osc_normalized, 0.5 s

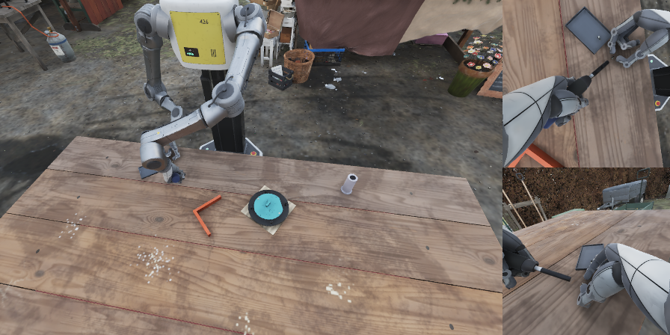R 482 -124 11, 61 35 -71, 49 -87 -1, 3, tips 17 37 122, 19 65 124, 7 47 80, -11 44 74. L 579 9 60, -49 61 -62, -17 63 76, 0, tips 24 -80 122, 25 -82 100, 6 -52 84, -12 -40 78. Base. Camera 1152 410 870, -62 -12 -78, -16 99 -2

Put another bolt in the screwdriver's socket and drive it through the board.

[-0.003, -0.013, 0.076, -0.007, 0.011, 0.014, 0.95, 0.000, 0.000, 0.000, 0.000, 0.000, 0.000, 0.000, 0.000, 0.000, 0.000, 0.000, 0.000, 0.000, 0.018, 0.059, 0.008, 0.005, 0.000, 1.00, 0.000, 0.000, 0.000, 0.000, 0.000, 0.000, 0.000, 0.000, 0.000, 0.000, 0.000, 0.000, 0.000, 0.000, 0.000]
